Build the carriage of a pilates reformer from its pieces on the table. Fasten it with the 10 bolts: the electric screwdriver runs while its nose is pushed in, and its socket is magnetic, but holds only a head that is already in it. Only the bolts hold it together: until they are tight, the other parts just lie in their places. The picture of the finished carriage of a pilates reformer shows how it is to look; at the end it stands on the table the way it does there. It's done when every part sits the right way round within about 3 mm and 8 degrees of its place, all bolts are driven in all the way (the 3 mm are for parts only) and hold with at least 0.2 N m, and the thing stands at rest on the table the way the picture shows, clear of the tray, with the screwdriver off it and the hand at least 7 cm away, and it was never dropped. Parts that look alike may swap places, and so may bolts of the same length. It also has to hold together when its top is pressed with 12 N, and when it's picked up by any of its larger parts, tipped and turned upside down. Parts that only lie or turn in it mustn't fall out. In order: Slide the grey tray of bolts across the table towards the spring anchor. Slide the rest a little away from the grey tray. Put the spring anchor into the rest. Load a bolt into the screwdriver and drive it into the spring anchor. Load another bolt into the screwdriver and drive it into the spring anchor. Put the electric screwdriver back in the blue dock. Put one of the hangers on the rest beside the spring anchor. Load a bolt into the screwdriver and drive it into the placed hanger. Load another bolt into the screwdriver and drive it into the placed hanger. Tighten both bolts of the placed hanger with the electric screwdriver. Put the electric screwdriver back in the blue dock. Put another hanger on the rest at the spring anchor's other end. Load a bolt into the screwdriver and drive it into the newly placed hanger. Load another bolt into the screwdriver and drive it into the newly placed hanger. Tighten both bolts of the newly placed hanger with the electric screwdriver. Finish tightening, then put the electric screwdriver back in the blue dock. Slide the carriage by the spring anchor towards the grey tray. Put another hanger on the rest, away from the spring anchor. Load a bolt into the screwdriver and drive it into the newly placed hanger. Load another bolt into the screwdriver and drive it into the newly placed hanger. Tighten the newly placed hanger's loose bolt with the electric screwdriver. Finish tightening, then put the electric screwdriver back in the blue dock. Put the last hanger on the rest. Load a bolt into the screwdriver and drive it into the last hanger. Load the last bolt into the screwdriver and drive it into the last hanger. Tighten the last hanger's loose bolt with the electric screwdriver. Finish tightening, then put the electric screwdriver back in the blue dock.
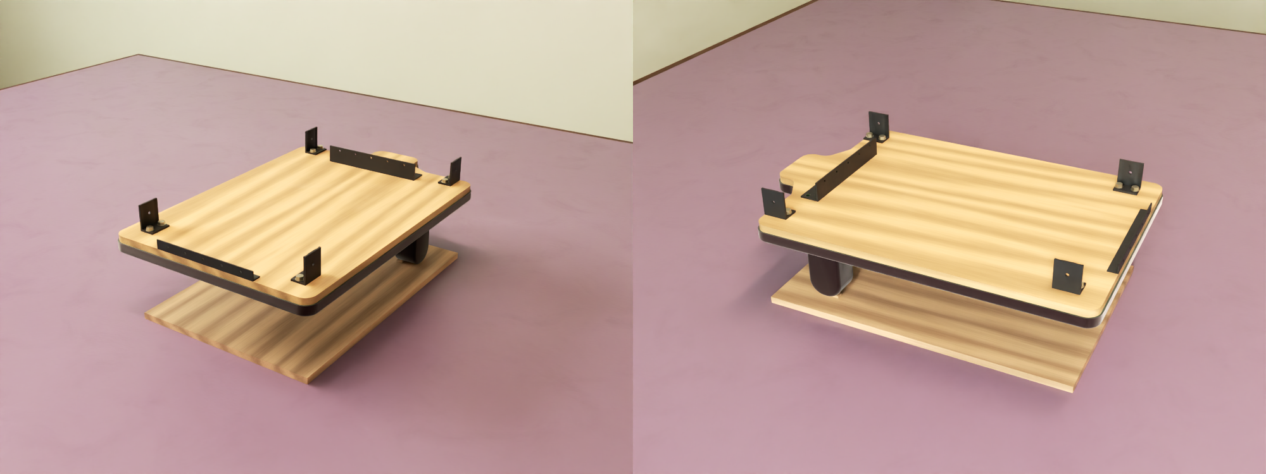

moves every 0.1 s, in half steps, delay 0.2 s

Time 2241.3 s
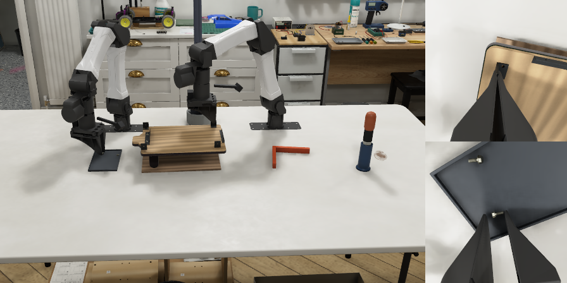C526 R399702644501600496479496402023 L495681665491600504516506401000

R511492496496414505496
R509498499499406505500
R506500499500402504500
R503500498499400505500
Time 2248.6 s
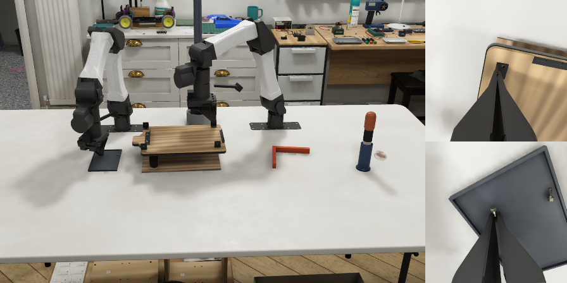C526 R399704642503600499597497475005 L495681665491600505516506401000

R510502513508500493500
R511510514510500494500
R512512516512500493500
R512514516512500493500
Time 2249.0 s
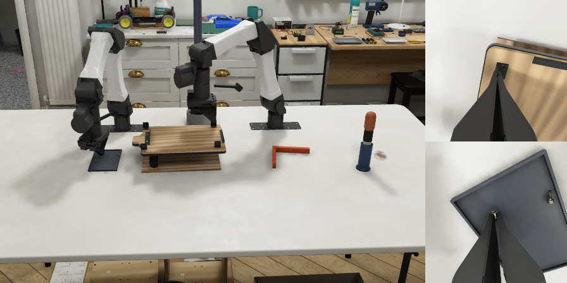C526 R400704643503600501597497475005 L495681665491600505516506401000

R511512514512500493497
R511512514
hold
hold
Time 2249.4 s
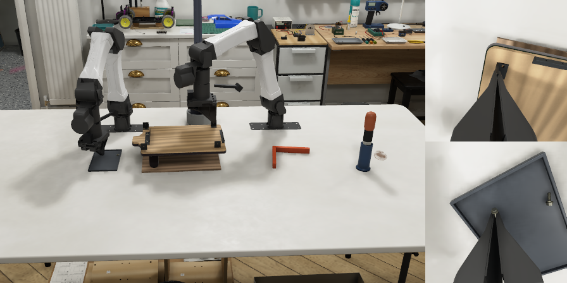C526 R400704643504600502597496475001 L495681665491600505516506401000

hold
R508512514511500496506
hold
hold
hold
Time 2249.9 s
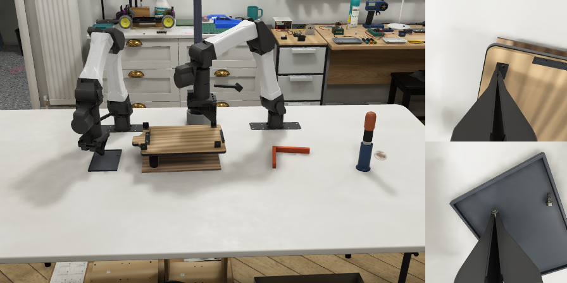C526 R400704643504600502597496475002 L495681665491600505516506401000

hold
hold
hold
hold
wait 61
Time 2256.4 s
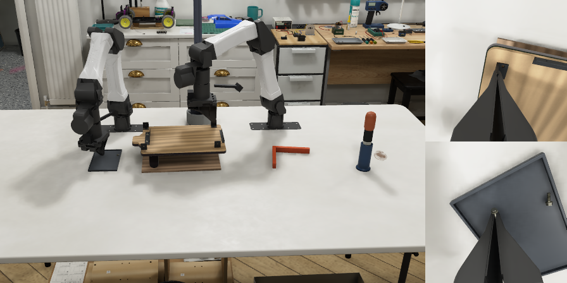C526 R400704643504600502597496475002 L495681665492600505516506401000

hold
hold
hold
hold
hold
hold
hold
R508512514509500495500
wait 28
L498508501
L499492498499500503500
L500474493495502508500
L498468492493502509500
L497466490
L497466490493502511500
L496466489
hold
hold
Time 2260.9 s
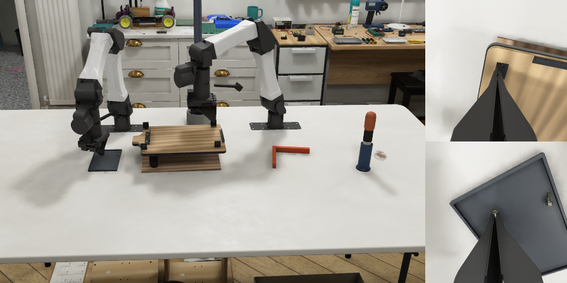C526 R400704643504600502597496475002 L495680665491599504516506401000

hold
hold
hold
hold
hold
hold
hold
hold
hold
hold
hold
hold
hold
hold
hold
L496472493
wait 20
L496486493496502505500
L494504494499502503500
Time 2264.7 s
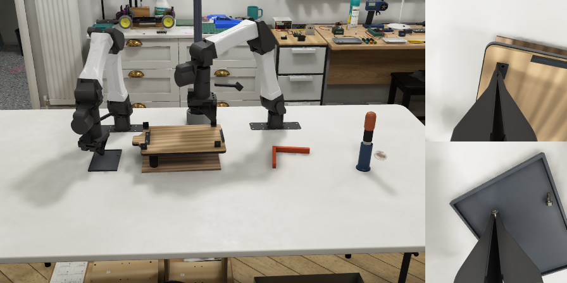C526 R400704643504600502597496475002 L495680665490599504516505401000

L493512492500502500500
L491512493
L490510492498502501500
hold
L490512492
L492516491500502500500
L492520491502502499500
L493522492502502496500
L494524494
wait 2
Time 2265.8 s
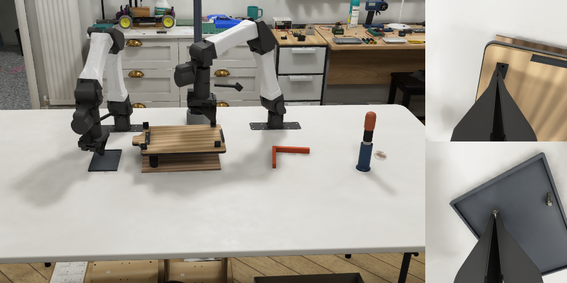C526 R400704643504600502597496475002 L495680664490599504516505401000

hold
hold
hold
hold
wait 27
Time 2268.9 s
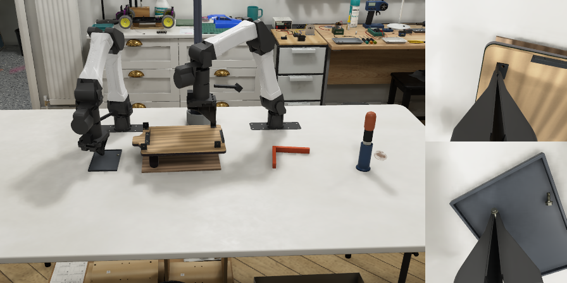C526 R400704643504600502597496475002 L494681664491600504516506401000

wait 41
L494508494500502500500
L496492498498500504500
L497482499496500505518
hold
hold
hold
L498484497
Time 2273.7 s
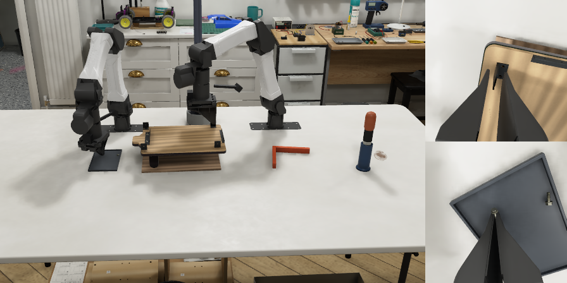C526 R400704643505600502597496475002 L494680665491600504516506401018

L499484494499498503500
L500476493
L500458493497498507500
L500442496494498510500
L500432500497494514500
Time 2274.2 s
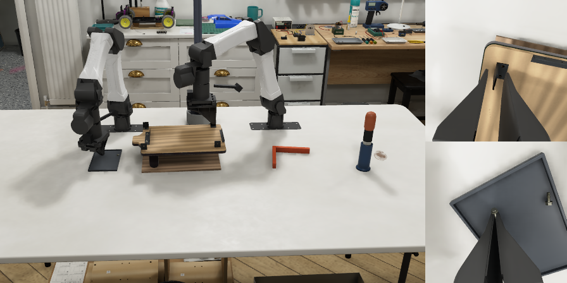C526 R400704643505600502597496475002 L494679664491599504516506401018

L495424499495488519500
L485420486493478527500
L473434470493462532503
L461466451498446532500
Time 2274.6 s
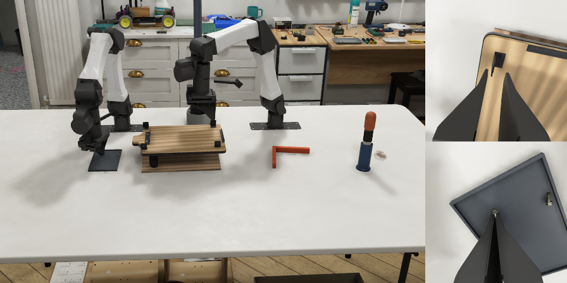C526 R400704643505600502597496475002 L494674663487599502517504402018

L454490434504432530500
L445494419504422535500
L438490407506416538505
L439486397508414542500
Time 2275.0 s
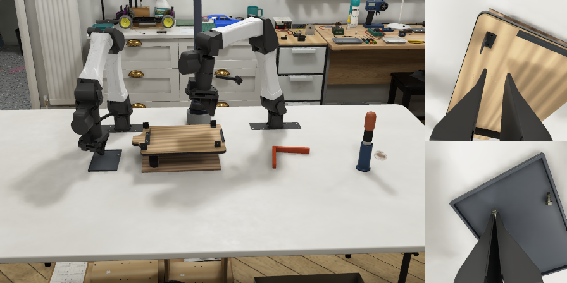C526 R400704643505600502597496475002 L491670656476597495542506409021

L447478392510414545500
L459466387510414548500
L477448386509414550505
L495416389506418557500
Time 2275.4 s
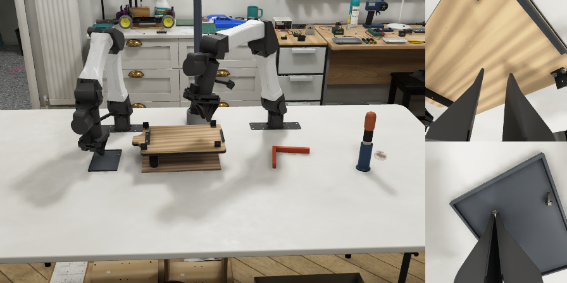C526 R400704643505600502597496475002 L488668642464592486572517432026

L514396390503420561503
L532388393503422561500
L552380399503424561500
L570368407502426559500
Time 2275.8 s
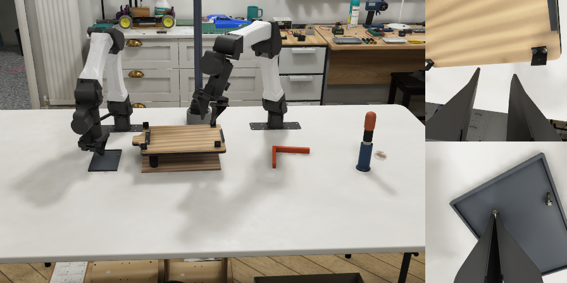C526 R400704643505600502597496475002 L491662628455586474586533461034

L589360422501430557505
L604362443503434556500
L612372466506440553500
L619390485511444549500
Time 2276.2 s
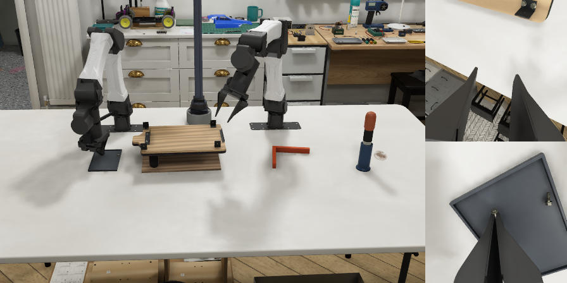C526 R400704643505600502597496475002 L507650612450576458584555500039

L621402500511448547505
L620406515511450547500
L622406530511452547500
L622406544510454548500
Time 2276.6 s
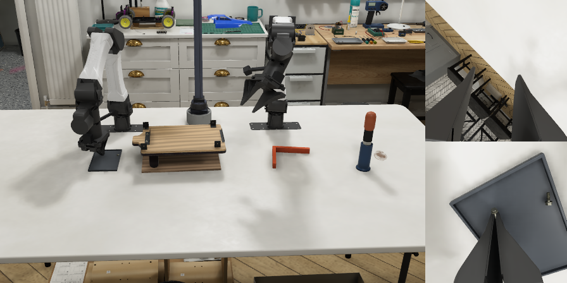C526 R400704643505600502597496475002 L525639607450569447571567522044

L621412556510454548505
L618420565511456549500
L614430574512454551503
L611440581514454555500
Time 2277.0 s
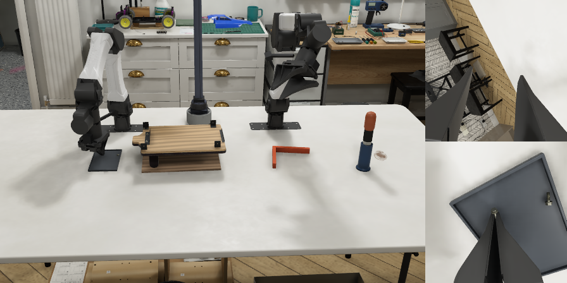C526 R400704643505600502597496475002 L551626610455560434547579540049

L612450583514452559503
L611458581514452564500
L612474571516450570504
L615498557518450578500
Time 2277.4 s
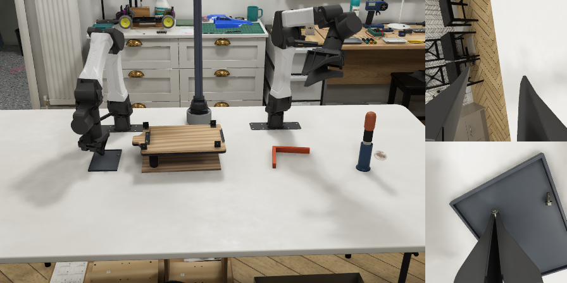C526 R400704643505600502597496475002 L570620618462555426521584551055

L622520544518450582503
L629536533516450581500
L636556522516454581503
L636576514517456583500
